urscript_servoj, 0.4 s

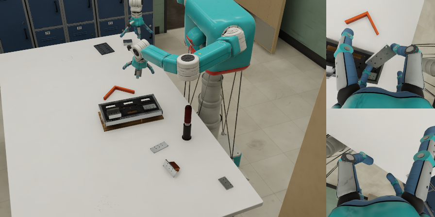R joints 81 76 -74 124 -83 84 -25, 380 -280 253, 0 0 -100, -1 -100 0, 44, tips 0 -29 111, 96 0 109, 0 29 111, -93 0 111. L joints 79 47 -74 99 -77 59 -48, 456 53 227, -3 -51 -86, -34 -80 49, 59, tips 0 37 123, 76 0 122, 0 -36 123, -76 0 122. Torso joints 469. Base. Camera 818 1650 1233, -24 -76 -61, -96 29 1
servoj([1.4174, 1.3333, -1.2904, 2.1591, -1.4435, 1.4605, -0.4405]) # right
rq_move(166) # right
set_thumb([0.000, -0.029, 0.111]) # right
set_index([0.096, 0.000, 0.109]) # right
set_middle([0.000, 0.029, 0.111]) # right
set_ring([-0.093, 0.000, 0.111]) # right
servoj([1.3806, 0.8218, -1.2829, 1.7308, -1.3480, 1.0242, -0.8315]) # left
rq_move(135) # left
set_thumb([0.000, 0.037, 0.123]) # left
set_index([0.076, 0.000, 0.122]) # left
set_middle([0.000, -0.036, 0.123]) # left
set_ring([-0.076, 0.000, 0.122]) # left
set_torso([0.469])
set_base([0.000, 0.000, 0.0000])

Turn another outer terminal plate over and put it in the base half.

servoj([1.4167, 1.3338, -1.2898, 2.1588, -1.4425, 1.4590, -0.4417]) # right
set_thumb([0.000, -0.028, 0.111]) # right
set_middle([0.000, 0.029, 0.112]) # right
set_ring([-0.096, 0.000, 0.108]) # right
servoj([1.4705, 0.7507, -1.4012, 1.7217, -1.4485, 1.1646, -1.1393]) # left
rq_move(165) # left
set_thumb([0.000, 0.017, 0.117]) # left
set_middle([0.000, -0.010, 0.114]) # left
set_base([0.000, 0.000, 0.0001])
